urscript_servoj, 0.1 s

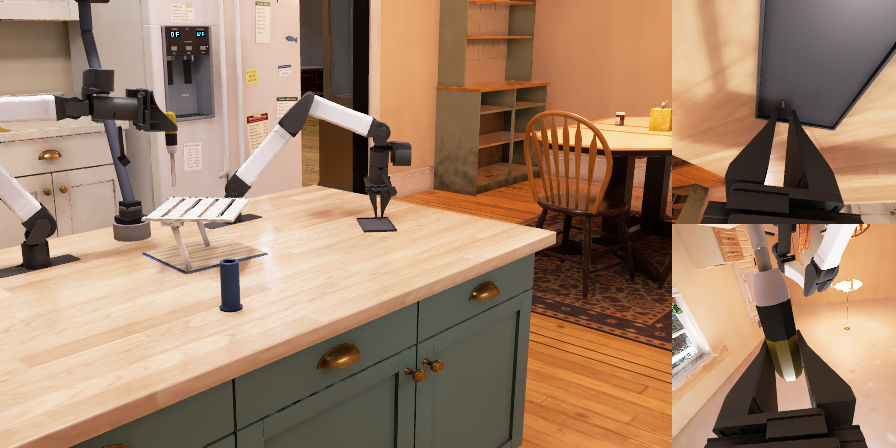R joints 70 -36 126 5 91 0, 179 28 316, 35 93 -8, -94 35 0, 27. L joints -44 41 70 70 103 96, 383 606 21, -17 15 -98, -65 -76 -1, 15. Camera 1772 -1031 548, -67 70 -25, 72 69 0
servoj([1.2305, -0.6285, 2.1946, 0.0865, 1.5877, -0.0031]) # right
rq_move(162) # right
servoj([-0.7691, 0.7224, 1.2181, 1.2181, 1.7931, 1.6726]) # left
rq_move(205) # left

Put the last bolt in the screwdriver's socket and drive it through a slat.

rq_move(196) # right
servoj([-0.7691, 0.7176, 1.1954, 1.2253, 1.7929, 1.5492]) # left
